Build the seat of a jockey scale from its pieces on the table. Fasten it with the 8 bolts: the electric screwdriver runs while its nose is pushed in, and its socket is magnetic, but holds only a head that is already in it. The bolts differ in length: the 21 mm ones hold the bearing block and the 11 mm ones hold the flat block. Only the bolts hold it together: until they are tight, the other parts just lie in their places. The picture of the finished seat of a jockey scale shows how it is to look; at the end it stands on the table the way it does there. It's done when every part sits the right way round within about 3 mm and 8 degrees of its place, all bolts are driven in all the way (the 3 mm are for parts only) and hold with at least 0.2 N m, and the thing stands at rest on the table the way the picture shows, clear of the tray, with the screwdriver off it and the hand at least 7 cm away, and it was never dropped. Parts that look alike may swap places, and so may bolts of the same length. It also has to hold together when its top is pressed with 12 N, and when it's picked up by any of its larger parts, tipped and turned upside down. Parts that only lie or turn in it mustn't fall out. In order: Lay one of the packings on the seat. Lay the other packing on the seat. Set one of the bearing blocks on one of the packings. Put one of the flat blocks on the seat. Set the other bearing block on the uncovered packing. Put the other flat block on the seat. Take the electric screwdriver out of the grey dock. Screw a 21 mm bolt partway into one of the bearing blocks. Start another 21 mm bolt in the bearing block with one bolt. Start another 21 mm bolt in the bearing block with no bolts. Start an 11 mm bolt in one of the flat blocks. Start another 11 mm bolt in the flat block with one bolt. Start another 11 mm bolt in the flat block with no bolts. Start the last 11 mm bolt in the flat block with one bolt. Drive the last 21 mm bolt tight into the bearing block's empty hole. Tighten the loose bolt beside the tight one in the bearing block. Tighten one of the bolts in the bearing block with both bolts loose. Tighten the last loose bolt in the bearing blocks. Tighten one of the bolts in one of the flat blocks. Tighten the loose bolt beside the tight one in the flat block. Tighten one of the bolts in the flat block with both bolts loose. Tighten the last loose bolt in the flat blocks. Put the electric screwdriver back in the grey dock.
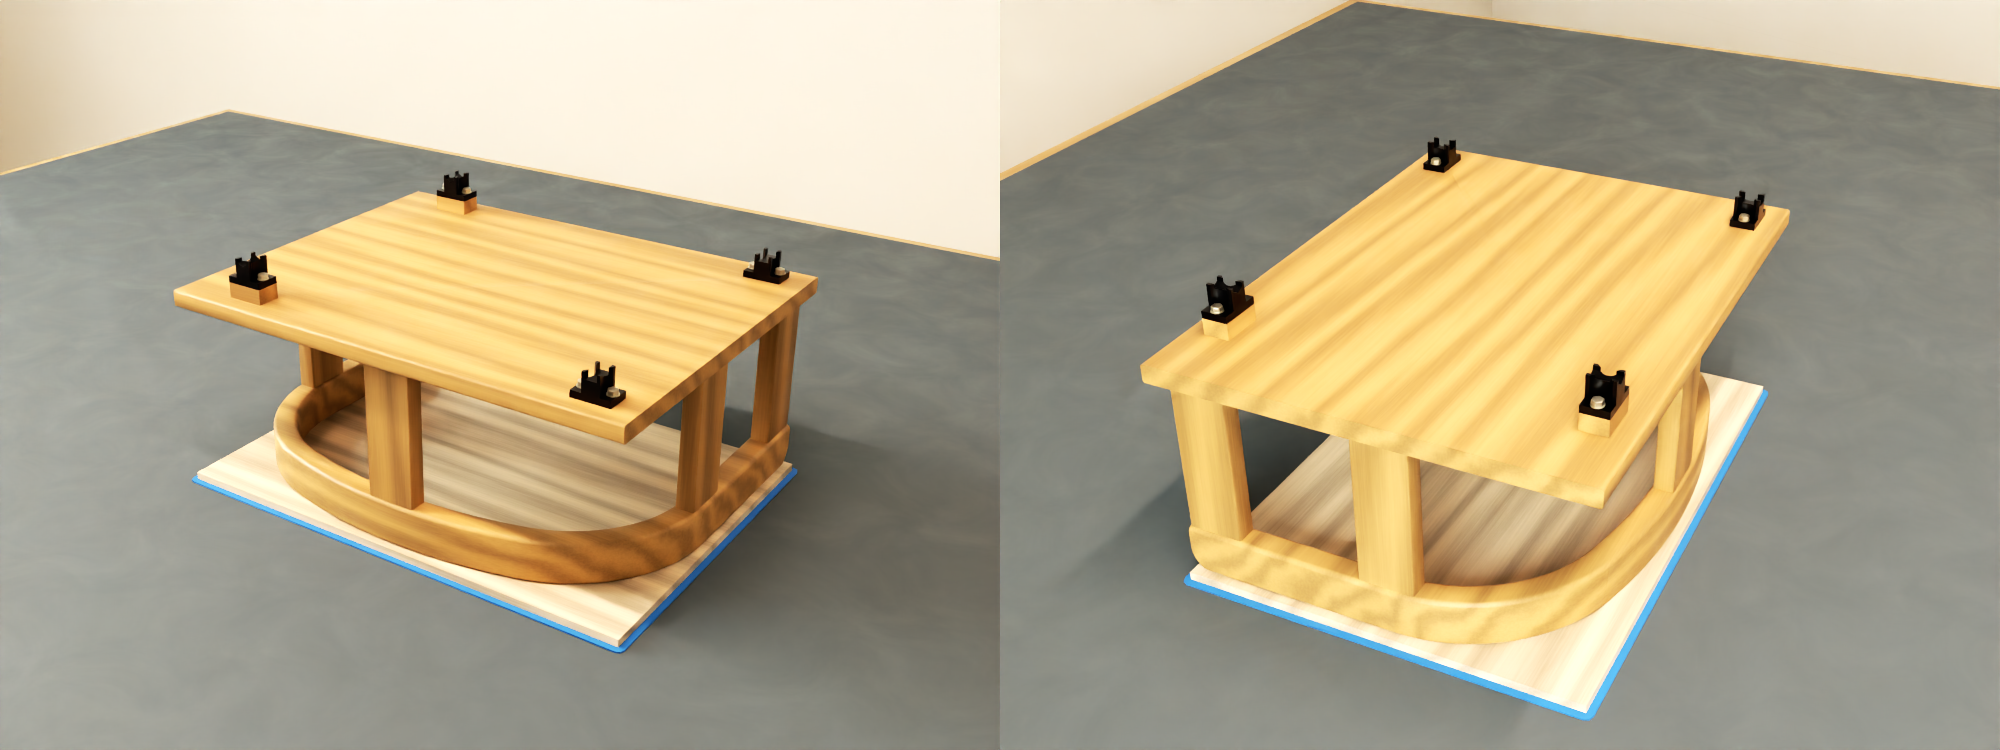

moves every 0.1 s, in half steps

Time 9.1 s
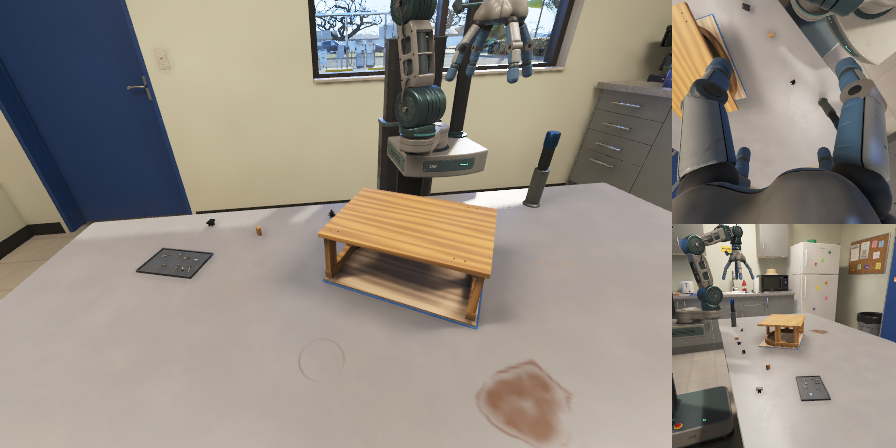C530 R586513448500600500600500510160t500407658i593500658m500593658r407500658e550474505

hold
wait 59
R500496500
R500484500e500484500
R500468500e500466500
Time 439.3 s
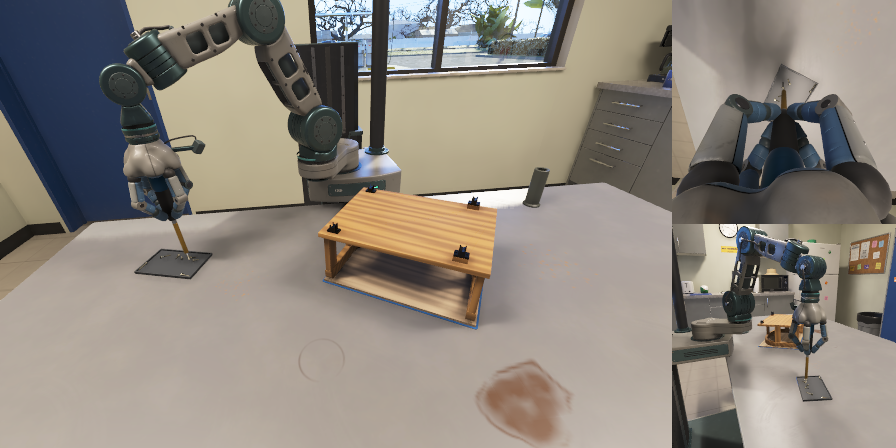C530 R400573401501600501451501413019t500481655i519500655m500519655r481500655e456482437

hold
hold
hold
hold
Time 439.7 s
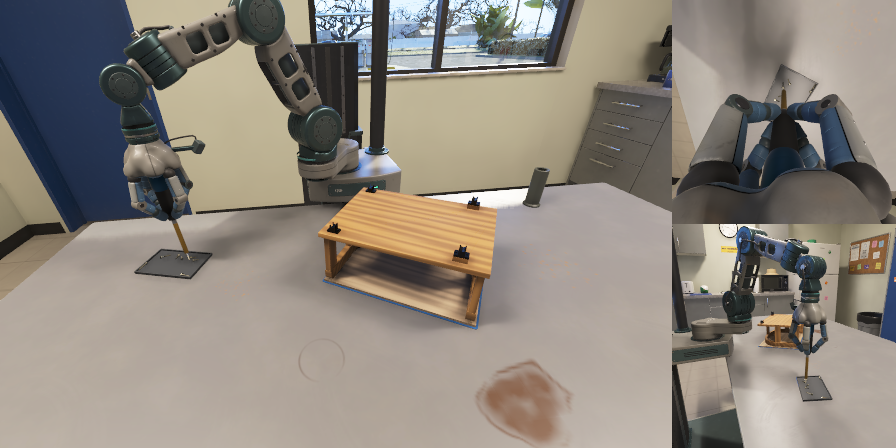C530 R400573401501600501451501413019t500481655i519500655m500519655r481500655e456482437

hold
hold
hold
hold
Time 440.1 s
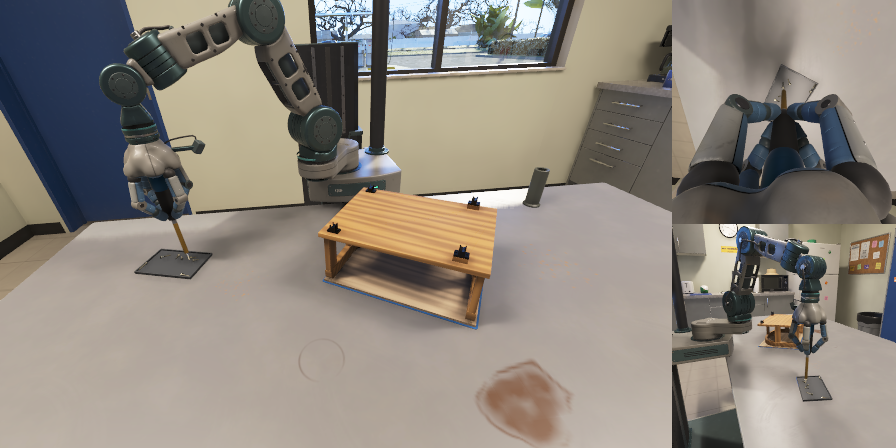C530 R400573401501600501451501413019t500481655i519500655m500519655r481500655e456482437

hold
hold
hold
hold
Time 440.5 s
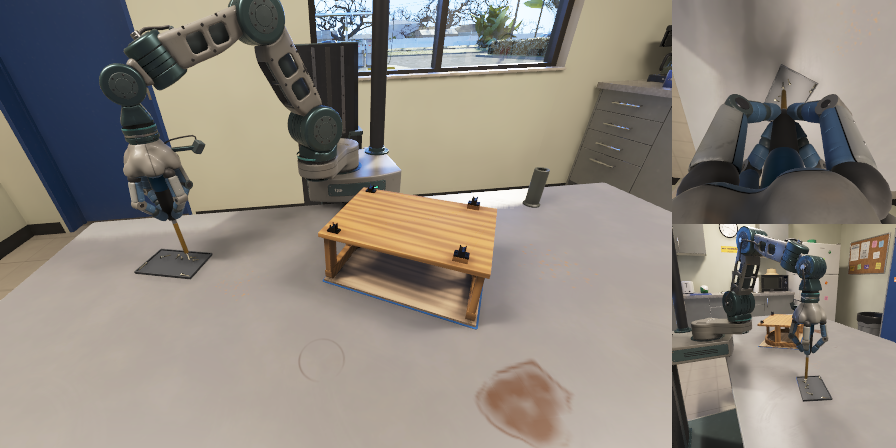C530 R400573401501600501451501413019t500481655i519500655m500519655r481500655e456482437

hold
hold
hold
hold
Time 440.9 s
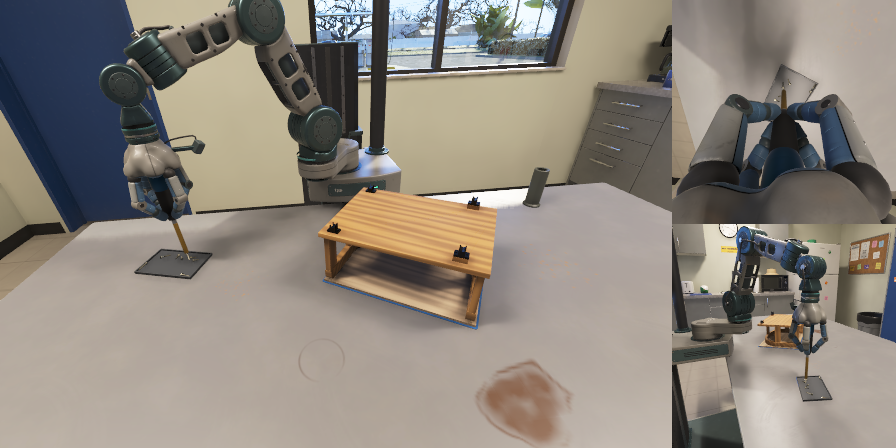C530 R400573401501600501451501413019t500481655i519500655m500519655r481500655e456482437

hold
hold
hold
hold
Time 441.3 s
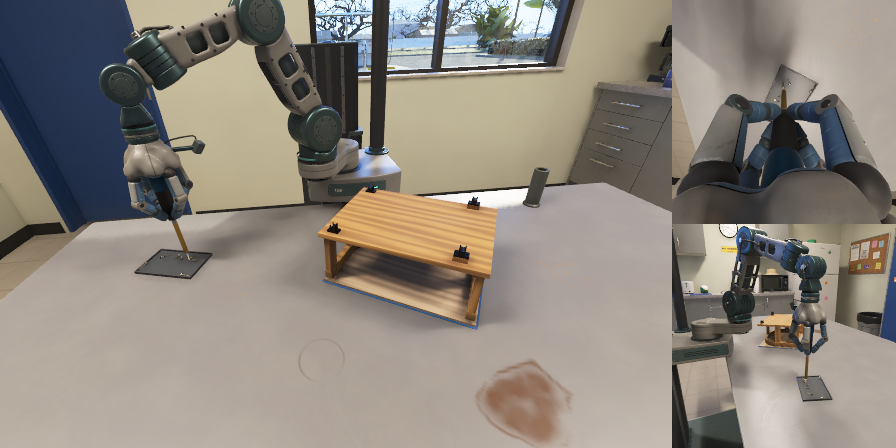C530 R400573401501600501451501413019t500481655i519500655m500519655r481500655e456482437

hold
hold
hold
hold
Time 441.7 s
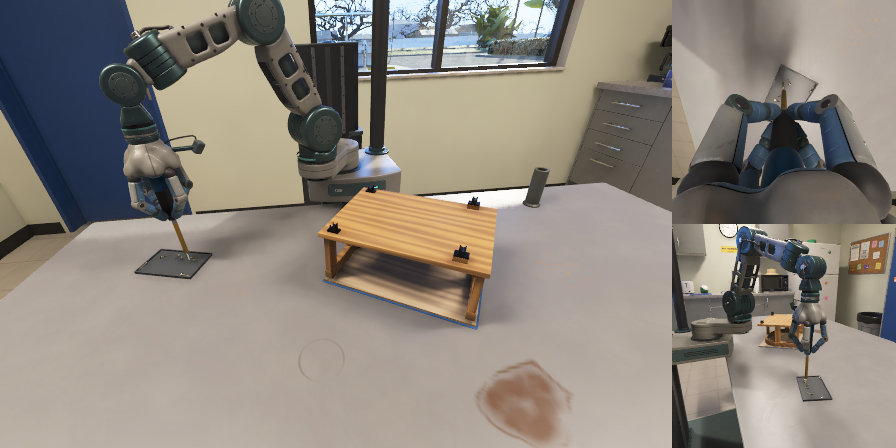C530 R400573401501600501451501413019t500481655i519500655m500519655r481500655e456482437

hold
hold
hold
hold
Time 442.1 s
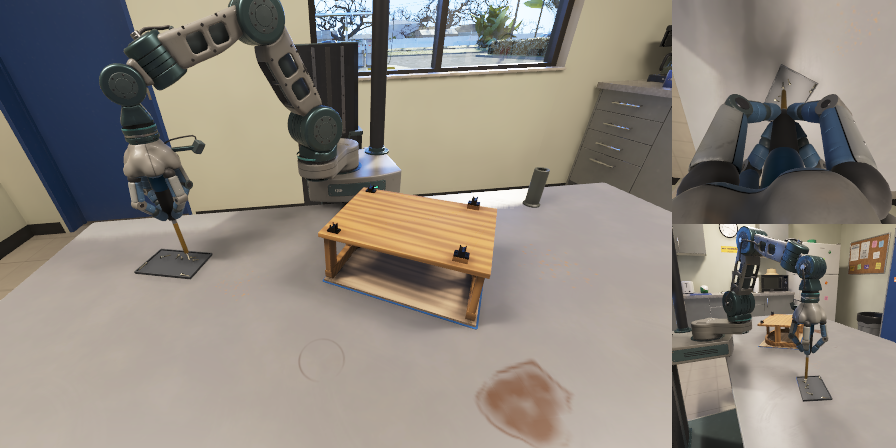C530 R400573401501600501451501413019t500481655i519500655m500519655r481500655e456482437

hold
hold
hold
hold
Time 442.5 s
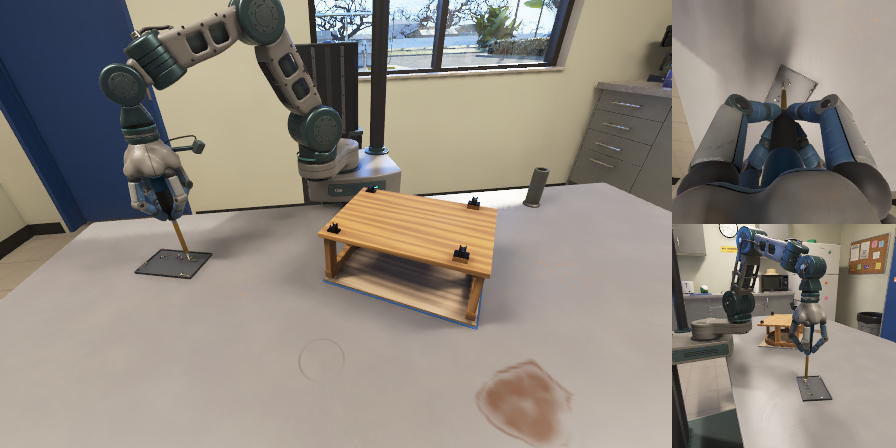C530 R400573401501600501451501413019t500481655i519500655m500519655r481500655e456482437

hold
hold
hold
hold
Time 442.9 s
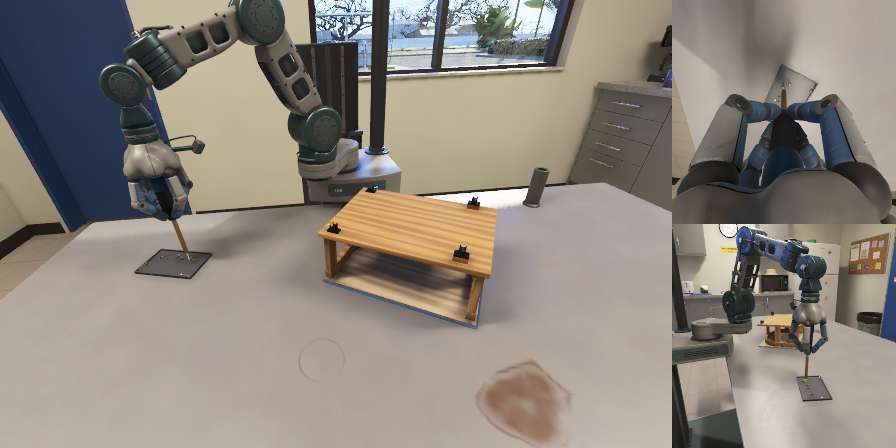C530 R400573401501600501451501413019t500481655i519500655m500519655r481500655e456482437

hold
hold
hold
hold
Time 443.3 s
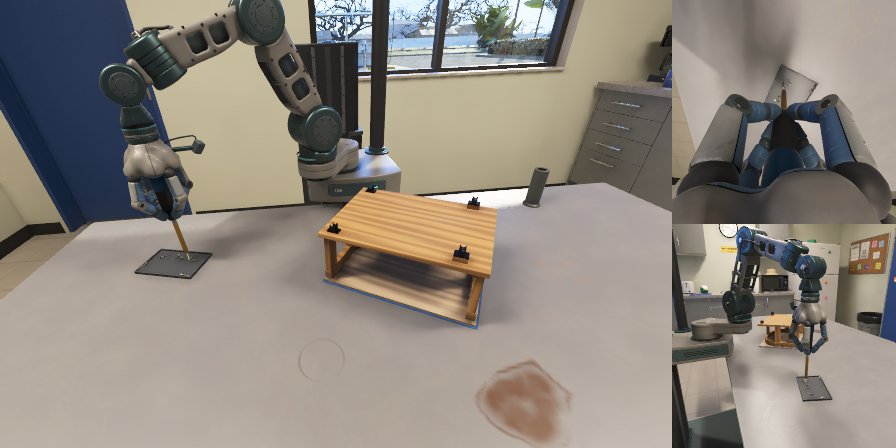C530 R400573401501600501451501413019t500481655i519500655m500519655r481500655e456482437

hold
hold
hold
hold
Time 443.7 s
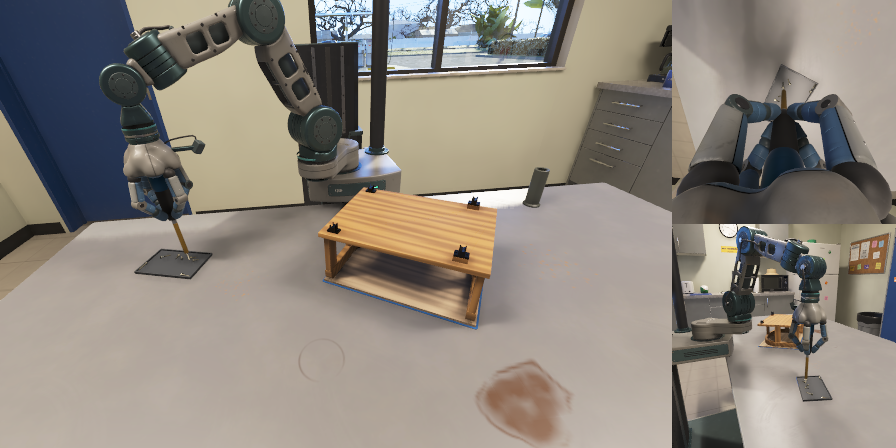C530 R400573401501600501451501413019t500481655i519500655m500519655r481500655e456482437

hold
hold
hold
hold
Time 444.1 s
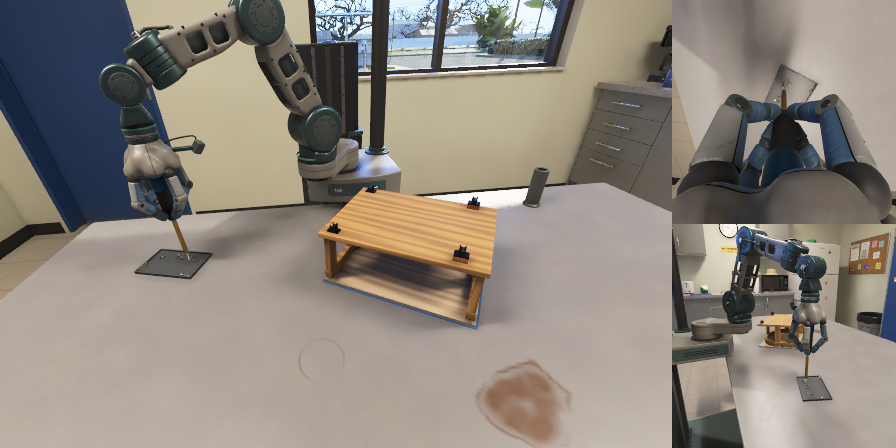C530 R400573401501600501451501413019t500481655i519500655m500519655r481500655e456482437

hold
hold
hold
hold
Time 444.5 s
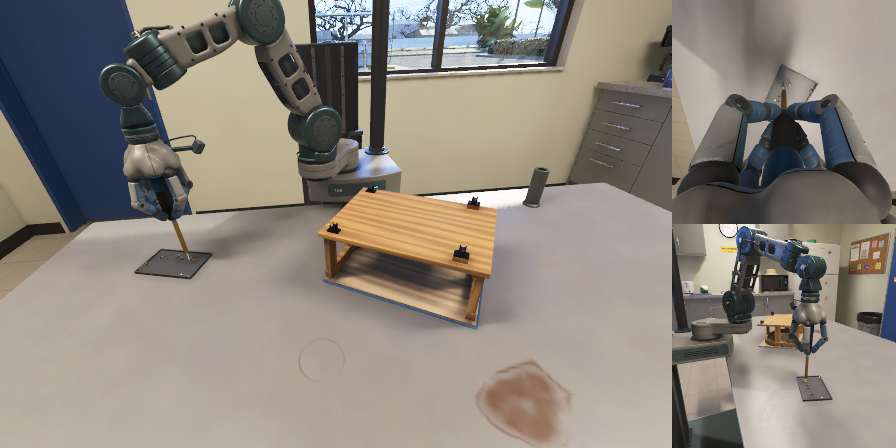C530 R400573401501600501451501413019t500481655i519500655m500519655r481500655e456482437

hold
hold
hold
hold
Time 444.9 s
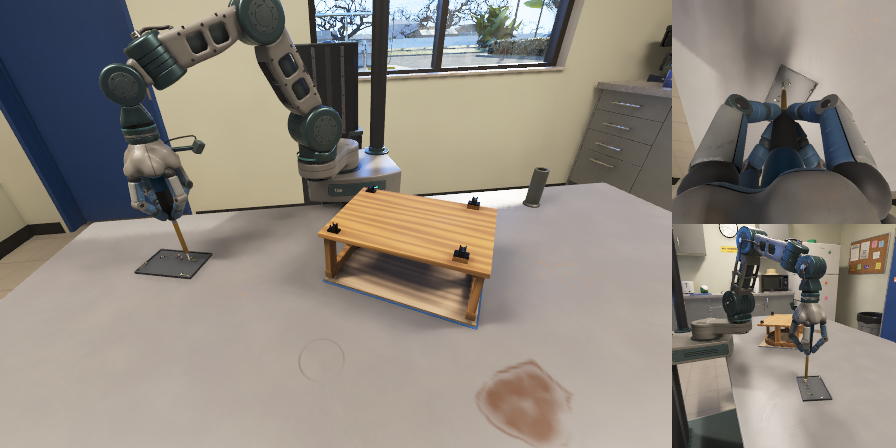C530 R400573401501600501451501413019t500481655i519500655m500519655r481500655e456482437

hold
hold
hold
hold
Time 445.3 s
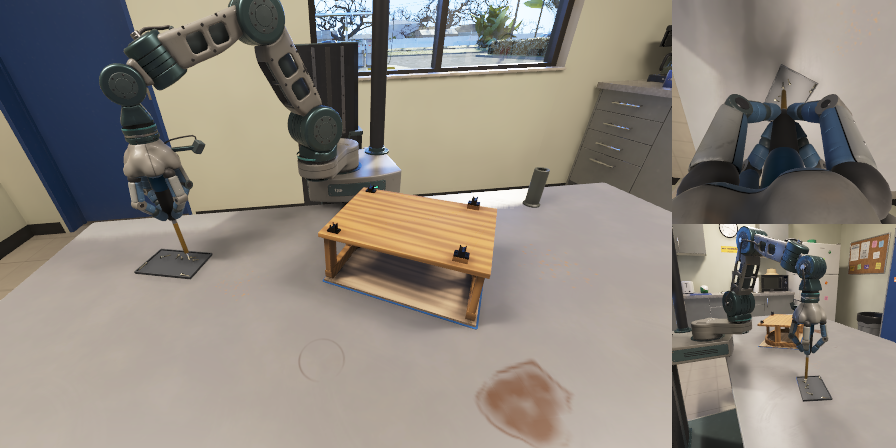C530 R400573401501600501451501413019t500481655i519500655m500519655r481500655e456482437

hold
hold
R500506500
R500502500
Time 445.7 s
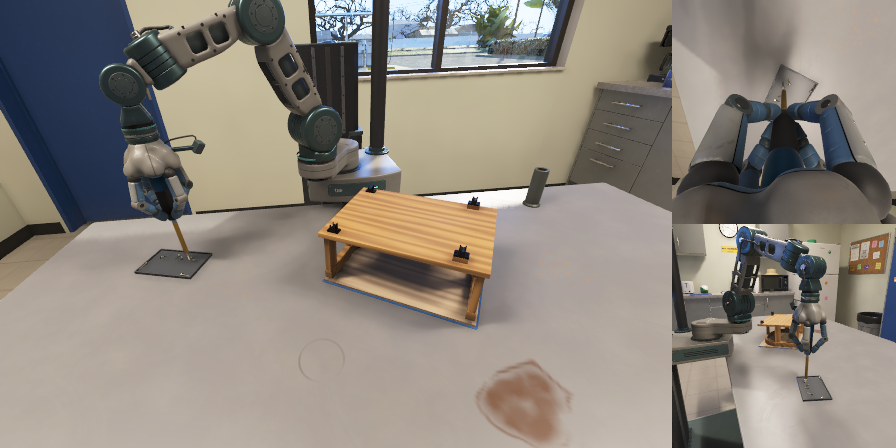C530 R400573401501600501451501413019t500481655i519500655m500519655r481500655e456482437

R501492502
R501480502
R500470500
R500468500
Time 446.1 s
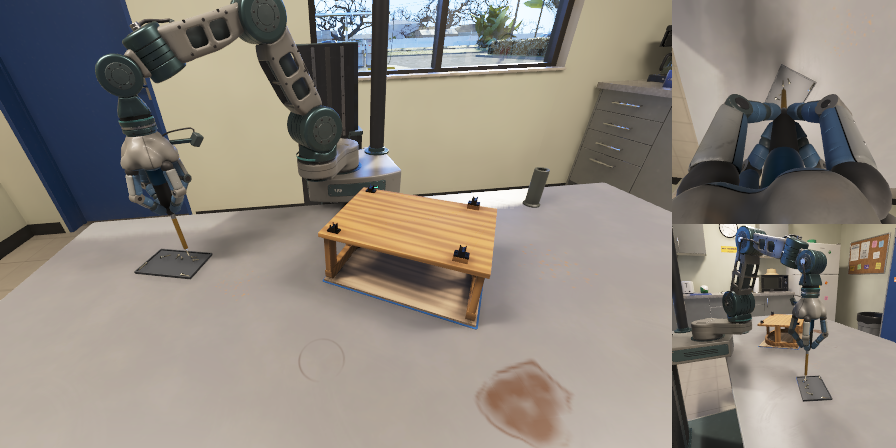C530 R401568401501600501450502413019t500481655i519500655m500519655r481500655e457482438

R500478500
hold
hold
hold
R500498500
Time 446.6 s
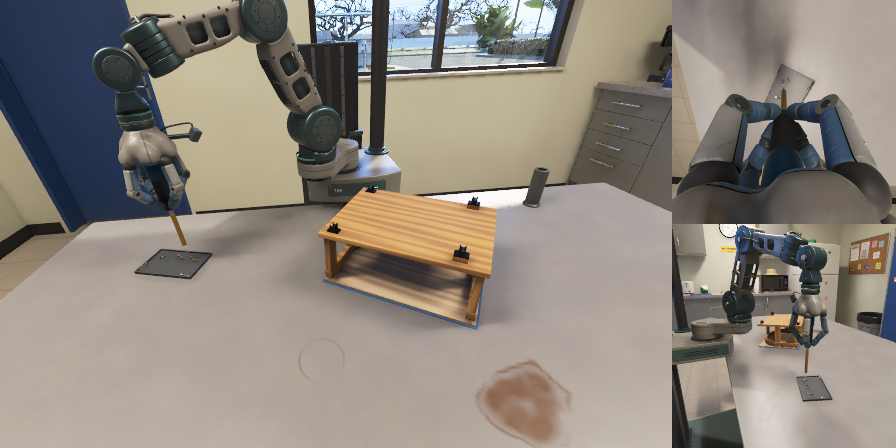C530 R400567401502600501450502413019t500481655i519500655m500519655r481500655e457482438

hold
hold
hold
hold
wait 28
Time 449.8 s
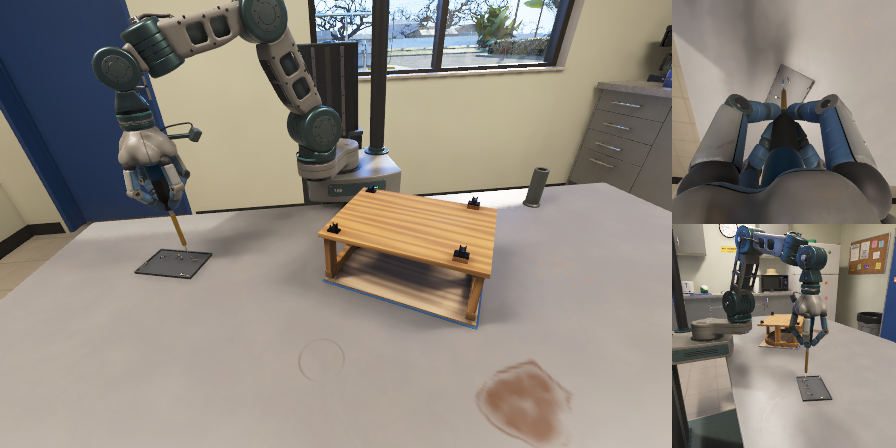C530 R400567401502600501450502413019t500481655i519500655m500519655r481500655e457482438

hold
hold
hold
hold
hold
hold
hold
hold
hold
hold
Ri468500478m500467476
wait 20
R500496500
R500488500e499488502
R500472500e499472502
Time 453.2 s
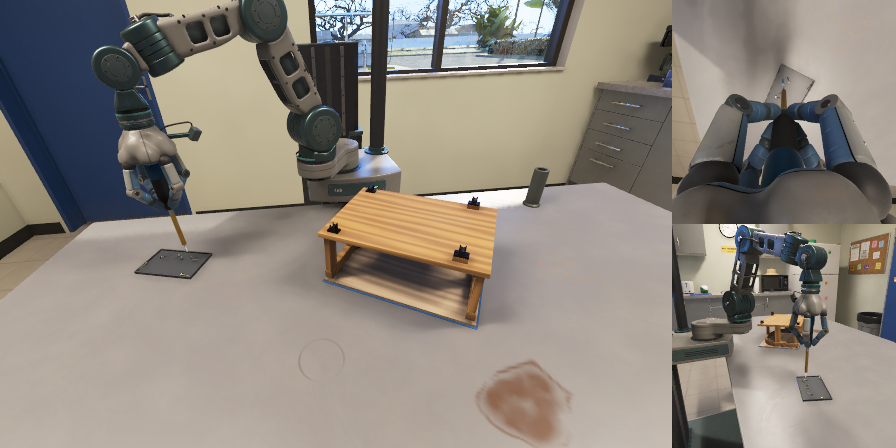C530 R400566401502600501450502413019t500481655i519500655m500519655r481500655e457481439

R500456500e498456501
R500446500e500446500
R500444500e500442500
R500446500e499442498
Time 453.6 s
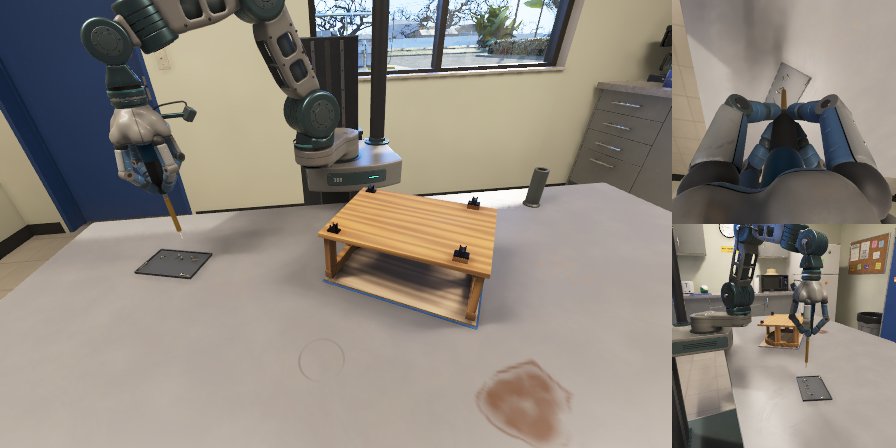C530 R400555401502600501450502413019t500481655i519500655m500519655r481500655e457471439

R501454502e499448496
R500468500e501460496
R500486500
hold
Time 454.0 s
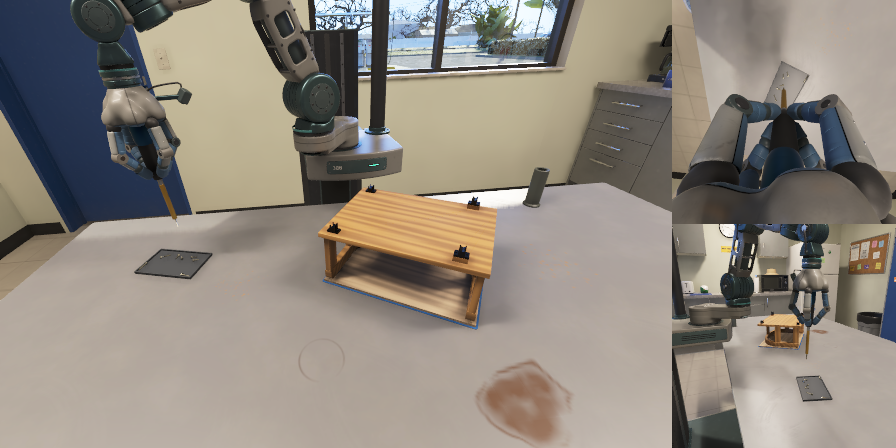C530 R400548401502600501450502413019t500481655i519500655m500519655r481500655e457463439

hold
hold
hold
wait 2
R504496501500498500500
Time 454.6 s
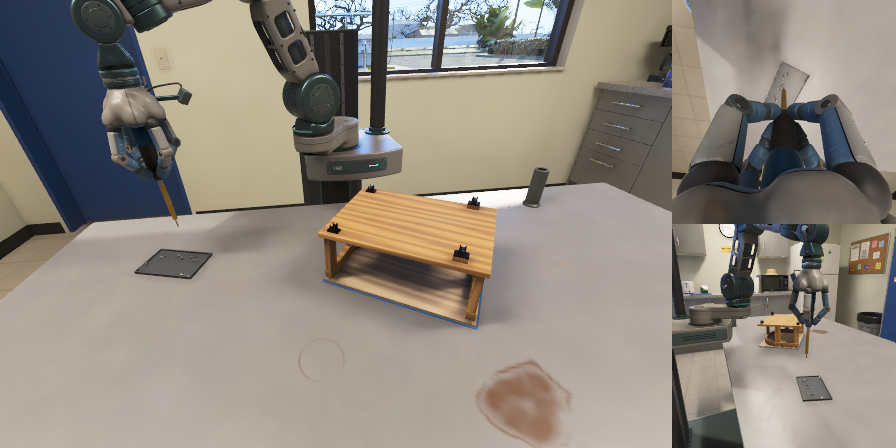C530 R400548401502600501450502413019t500481655i519500655m500519655r481500655e457463439

R510494499
R531486498500494500500
R555476495500486500500
R578470495500480500500
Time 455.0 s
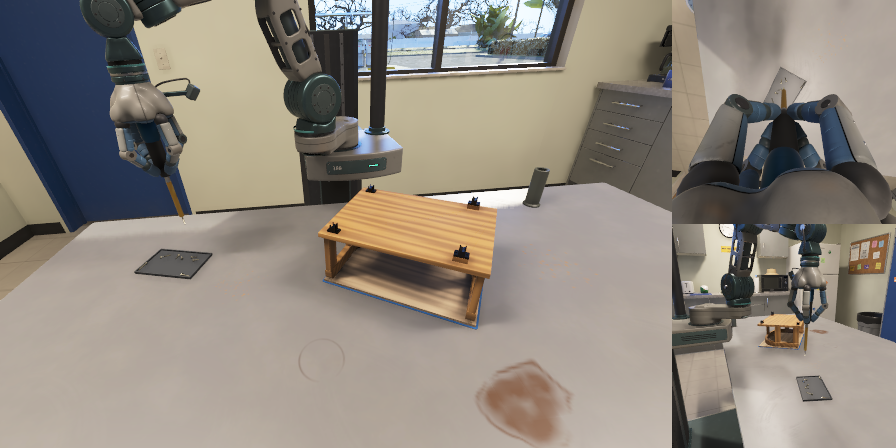C530 R407546400502600501455502411019t500481655i519500655m500519655r481500655e462462440

R590468496500478500500
R596464497500476500500
R598462496500476500500
R600462495500476500500
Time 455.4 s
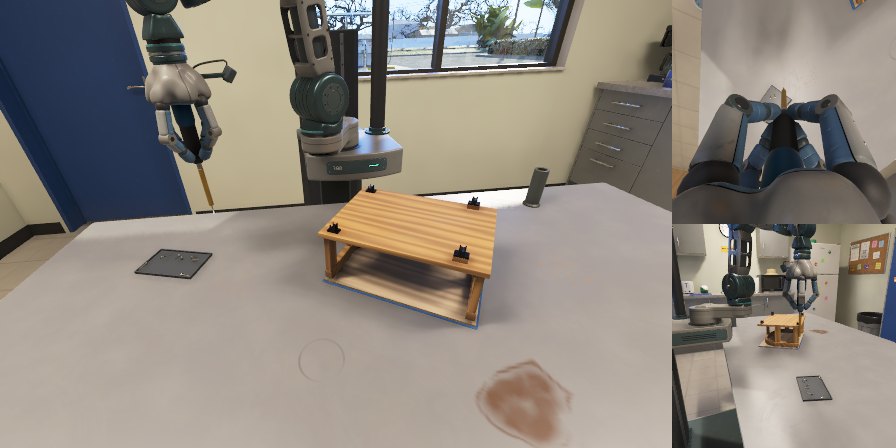C530 R427539399501600501472501404019t500481655i519500655m500519655r481500655e479458446

R600464495499476498500
R600466495501476498500
R598468496502476499500
R600476494500476500500
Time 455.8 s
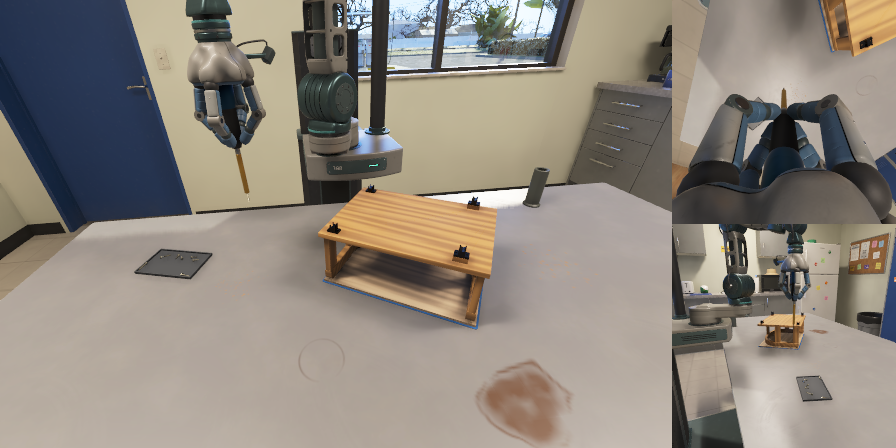C530 R449532398500600501489501401019t500481655i519500655m500519655r481500655e493458454

R602486493499476498500
R602494495499474498500
R600496495499474498500r534500476
R602496495500474500500
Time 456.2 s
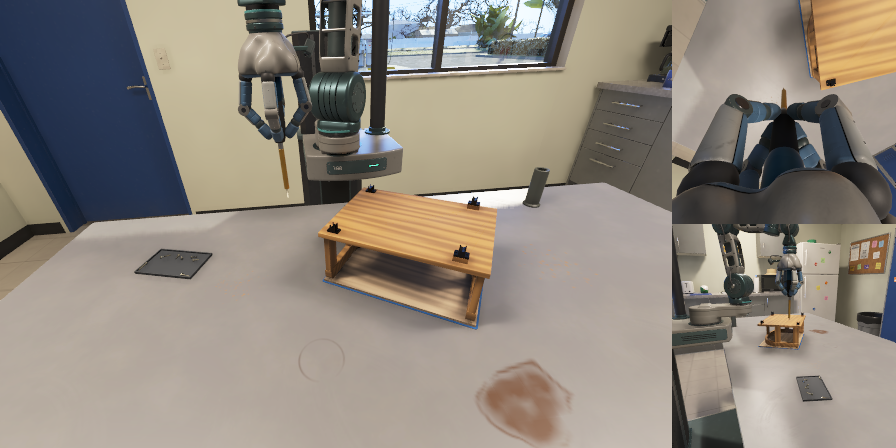C530 R471530397500600500508500400019t500481655i519500655m500519655r481500655e503458461

R604494493500474500500
R606494494499474498500
R605496496501474498500
R603498497502476499500
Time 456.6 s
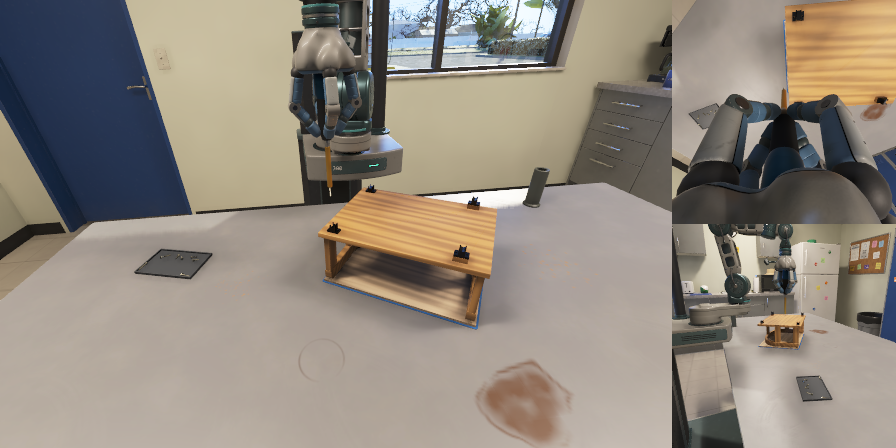C530 R494529395500600500528500404019t500481655i519500655m500519655r481500655e508459466

R603500497500476500500
R601502497499474498500
R600502495499474498500
R602500493499474498500
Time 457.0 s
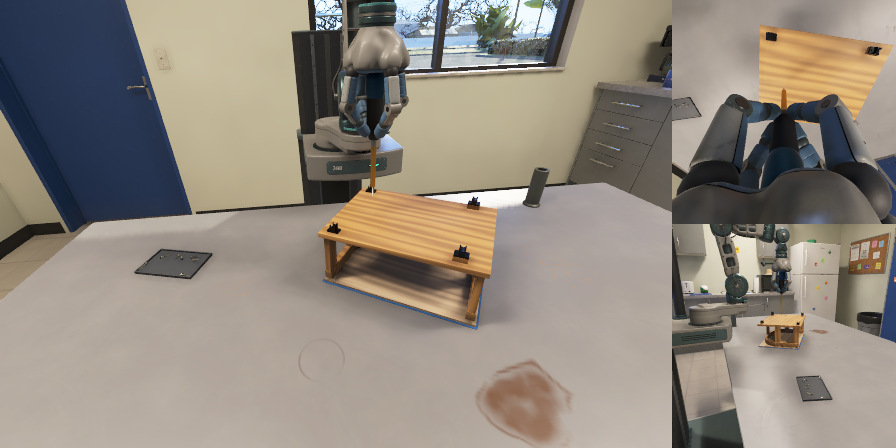C530 R516530394500600501545501411019t500481655i519500655m500519655r481500655e511458466

R601498491498474499500
R602498493498474499500
R602496493499474498500
R604496493500474500500
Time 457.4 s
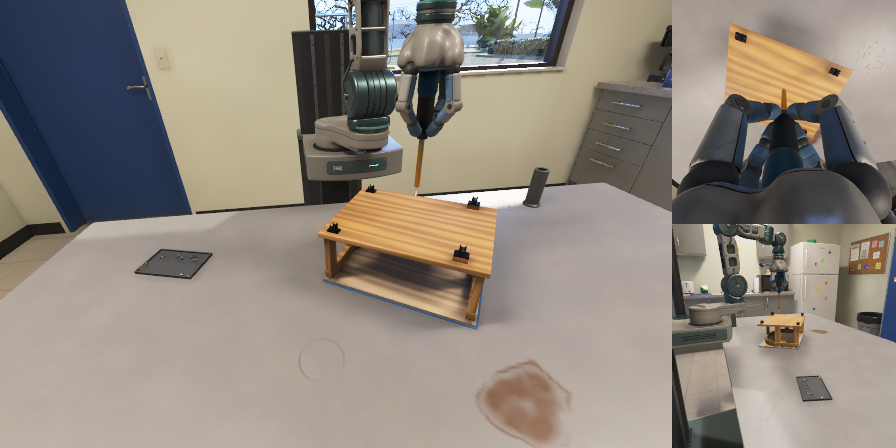C530 R539530393500600500562500421019t500481655i519500655m500519655r481500655e516458461

R606498492500476500500
R604500493499476498500
R597498492499474498500
R581502494499478498500e544504478
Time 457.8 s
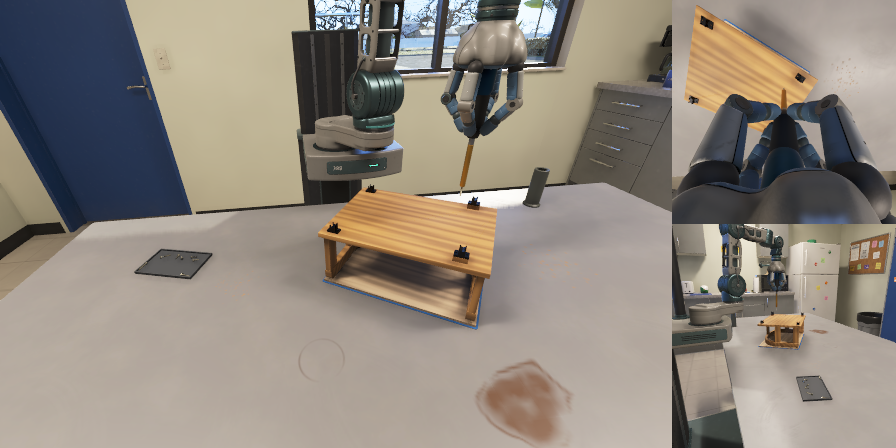C530 R561530391499600501576501435019t500481655i519500655m500519655r481500655e525458453

R562508498498484499500
R535508501498490499500
R513504501
hold
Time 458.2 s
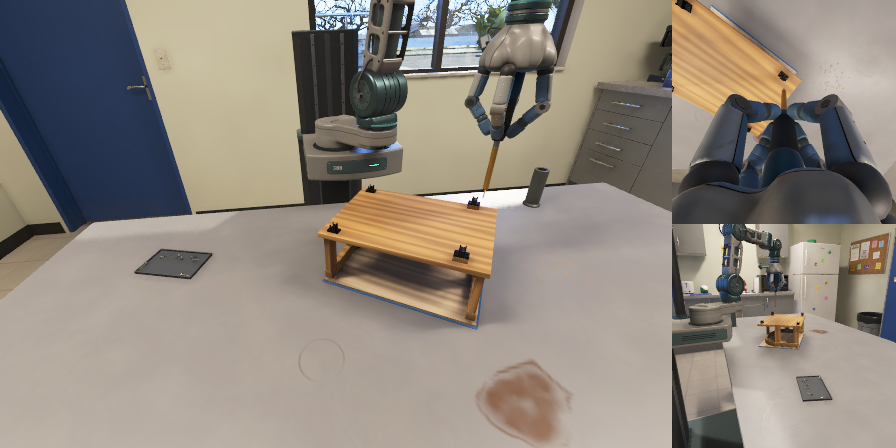C530 R570532391499600500581500441019t500481655i519500655m500519655r481500655e530459451

R498500501
hold
hold
hold
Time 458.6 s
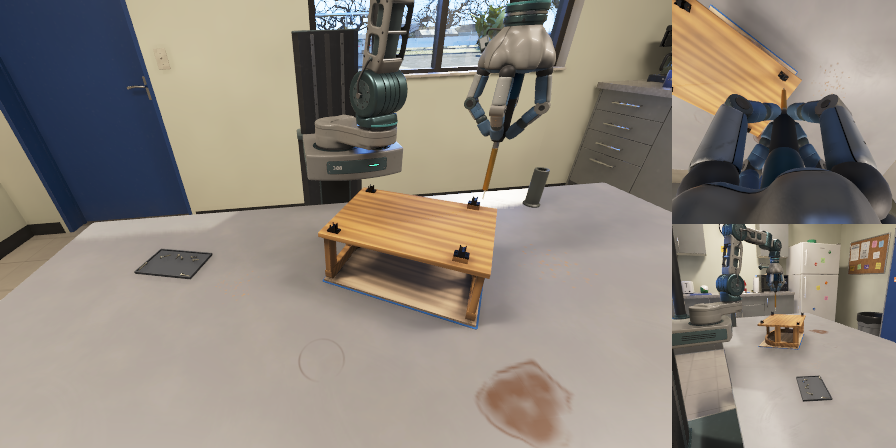C530 R570532391500600500581500441019t500481655i519500655m500519655r481500655e530459451

hold
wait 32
R502498506
R503498512
R503500518
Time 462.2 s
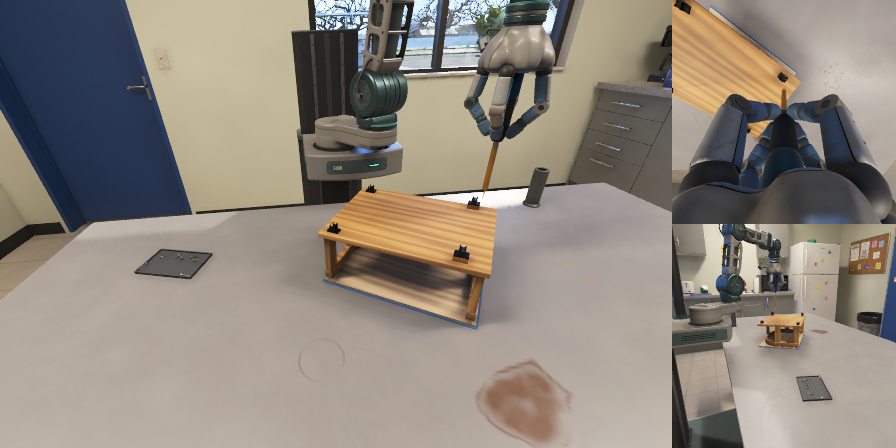C530 R571532392500600500581500441019t500481655i519500655m500519655r481500655e530458451

R504500522
R503504518
R501508510
R499510504
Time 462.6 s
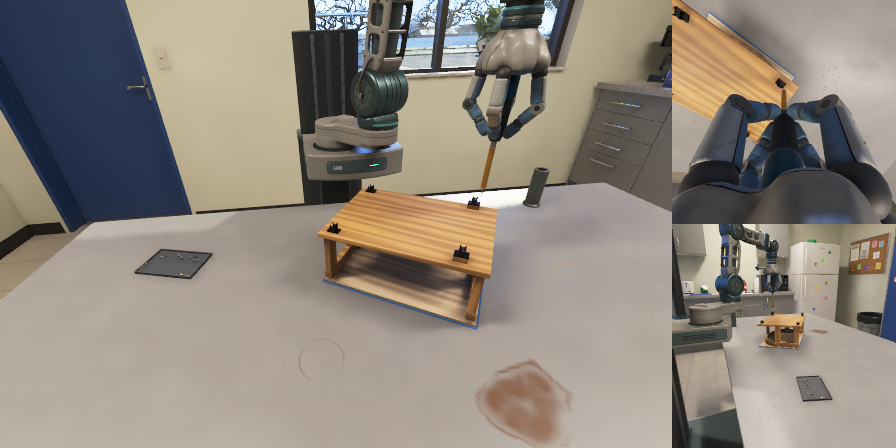C530 R571533395500600499581500441019t500481655i519500655m500519655r481500655e529458454

R499510502
R498512501
R498512501
R500508500
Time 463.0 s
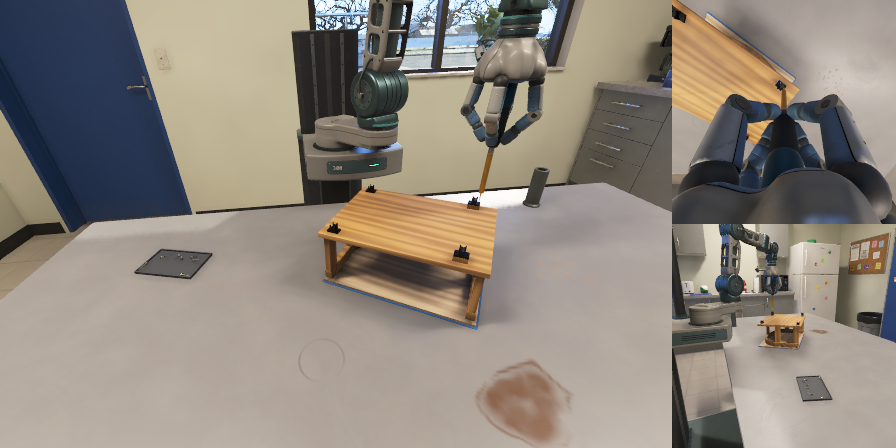C530 R571536396500600500581500441019t500481655i519500655m500519655r481500655e530458454

R500502500
R500502500
R500504500
hold
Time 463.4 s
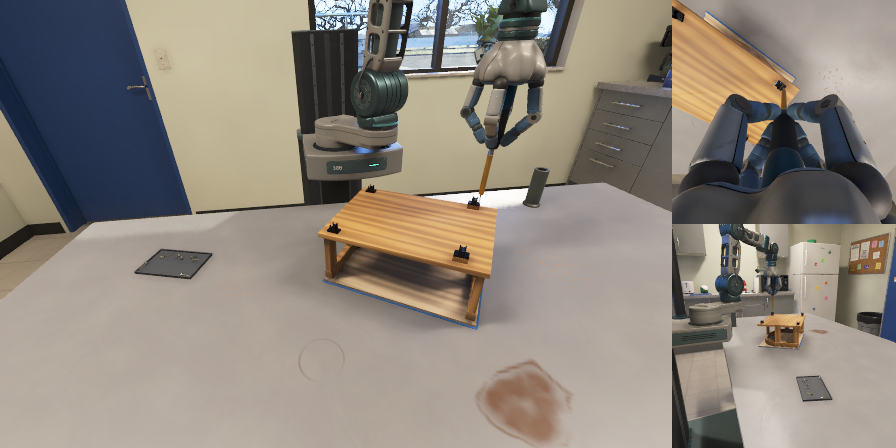C530 R571537396500600499581500441019t500481655i519500655m500519655r481500655e530458454

R500506500
R500508500
hold
hold
